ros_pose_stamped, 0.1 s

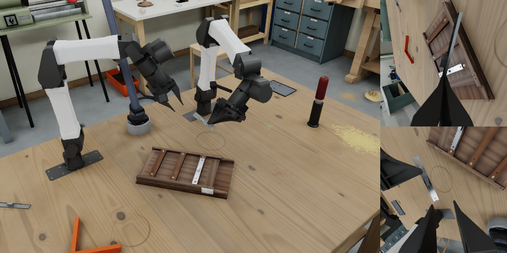R 250 35 221, 11 48 -87, -19 -85 -49, 33. L 316 128 153, -1 -74 -67, 11 66 -74, 2. Camera 1027 -464 782, -67 47 -58, 59 81 -2
right_pose: {position: {x: 0.2495, y: 0.0347, z: 0.2209}, orientation: {x: -0.961, y: 0.108, z: -0.029, w: 0.254}}
right_gripper: {position: 0.0325}
left_pose: {position: {x: 0.3157, y: 0.1277, z: 0.1526}, orientation: {x: 0.055, y: 0.912, z: -0.406, w: 0.017}}
left_gripper: {position: 0.0024}

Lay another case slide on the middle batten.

right_pose: {position: {x: 0.2502, y: 0.0361, z: 0.2161}, orientation: {x: -0.961, y: 0.109, z: -0.030, w: 0.254}}
right_gripper: {position: 0.0275}
left_pose: {position: {x: 0.3044, y: 0.0952, z: 0.1660}, orientation: {x: 0.080, y: 0.892, z: -0.445, w: -0.016}}
left_gripper: {position: 0.0000}
